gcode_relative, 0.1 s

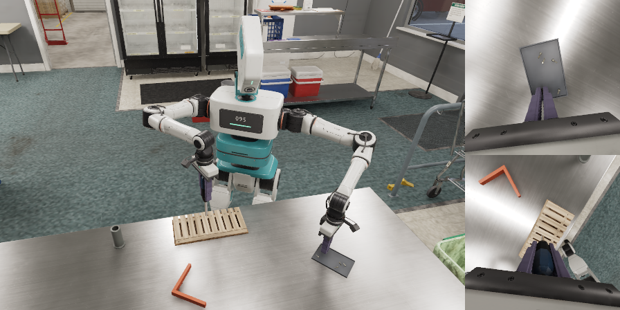R 468 -51 209, -1 1 -100, -64 -77 0, 30. L 428 456 19, 0 -1 -100, 91 -42 0, 6. Base. Camera 1360 302 1035, -80 -22 -55, -28 96 3

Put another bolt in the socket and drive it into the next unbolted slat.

T1 G91 G1 X18.8 Y0.6 Z6.1 A0.0 B0.0 C0.0 S0.0
T2 G91 G1 X-0.1 Y0.9 Z-1.0 A-0.2 B-0.1 C0.1 S21.0
